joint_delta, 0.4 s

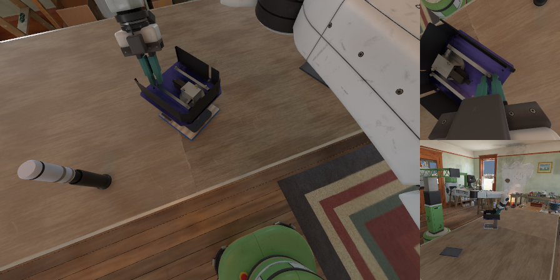R joints 9 89 -92 68 112 -99 -105, 859 212 154, -42 1 -91, 23 97 -10, 12. Torso joints 367. Base. Head -20 68. Camera 495 176 502, 34 -13 -93, -34 -94 0

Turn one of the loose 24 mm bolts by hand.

R511526497524517503506500 T493 B500500500 E499500
